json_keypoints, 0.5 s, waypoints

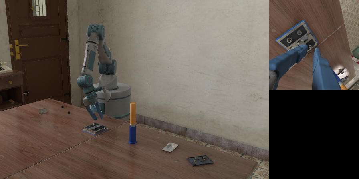R 469 317 848, -20 29 -93, -54 76 36, 22. Base. Camera 1737 1486 1505, -78 -56 -27, -59 81 1
{"arm": {"points": [493.9, 282.2, 959.7, 480.8, 301.4, 840.1, 458.1, 333.5, 855.2]}, "base": [0.0, 0.0, 0.000]}

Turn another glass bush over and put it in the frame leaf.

{"arm": {"points": [458.6, 102.9, 962.1, 457.7, 104.6, 840.4, 433.4, 136.7, 847.9]}, "base": [0.0, 0.1, 0.000]}
